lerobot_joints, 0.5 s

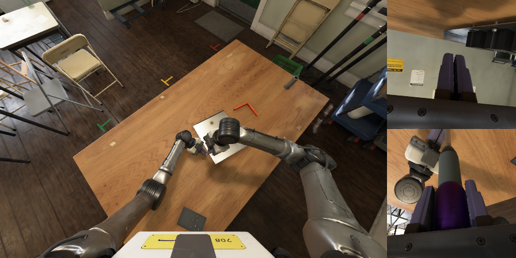R joints 44 36 -66 124 64 -92 149, 358 -83 290, -9 24 -97, -95 -33 1, 36. L joints 14 -7 -21 63 55 -90 75, 370 -67 71, -42 -72 -55, 86 -51 0, 2. Torso joints 520. Base. Head 0 69. Camera 216 0 883, 36 0 -93, 0 -100 0
{"right_j1.pos": 44.1, "right_j2.pos": 35.6, "right_j3.pos": -66.5, "right_j4.pos": 124.2, "right_j5.pos": 63.7, "right_j6.pos": -91.7, "right_j7.pos": 148.7, "right_grip.pos": 38, "left_j1.pos": 13.7, "left_j2.pos": -6.9, "left_j3.pos": -21.2, "left_j4.pos": 62.6, "left_j5.pos": 54.6, "left_j6.pos": -89.8, "left_j7.pos": 75.4, "left_grip.pos": 2, "t1.pos": 519.7, "forward.pos": 0.0, "left.pos": 0.0, "turn_left.pos": 0.0, "pan.pos": 0.1, "tilt.pos": 68.8}

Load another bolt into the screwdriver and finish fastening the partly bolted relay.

{"right_j1.pos": 43.6, "right_j2.pos": 34.8, "right_j3.pos": -67.1, "right_j4.pos": 122.6, "right_j5.pos": 62.6, "right_j6.pos": -90.9, "right_j7.pos": 148.0, "right_grip.pos": 0, "left_j1.pos": 13.6, "left_j2.pos": -6.9, "left_j3.pos": -21.2, "left_j4.pos": 62.8, "left_j5.pos": 54.6, "left_j6.pos": -89.9, "left_j7.pos": 75.5, "left_grip.pos": 0, "t1.pos": 519.9, "forward.pos": 0.0, "left.pos": 0.0, "turn_left.pos": 0.0, "pan.pos": 0.2, "tilt.pos": 68.8}
